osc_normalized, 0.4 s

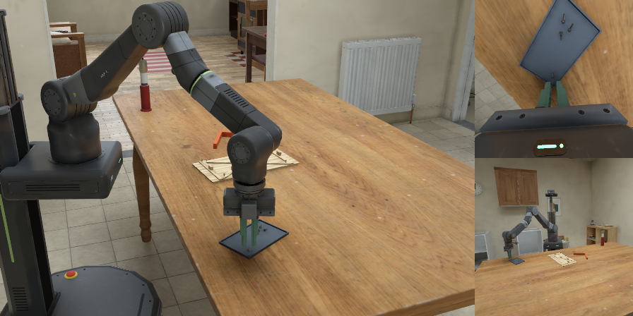R 553 -439 801, 1 -1 -100, 100 -7 1, 10. Base. Camera 490 -1420 1420, 3 92 -39, 100 -3 0

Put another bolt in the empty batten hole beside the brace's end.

[-0.003, 0.001, -0.037, 0.002, 0.003, 0.005, 0.82, 0.000, 0.000, 0.000]
